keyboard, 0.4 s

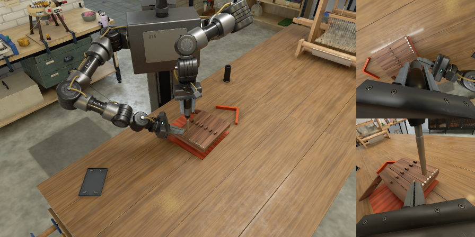R -11 888 914, 88 45 16, 17 1 -99, 2. L 20 737 890, 0 100 0, -98 0 -17, 35. Base. Camera 1008, -2 66 75, 100 3 0

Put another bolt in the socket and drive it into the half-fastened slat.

R> a3 r7 s48 i3 l15 x2 L> a20 r16 s24 x10
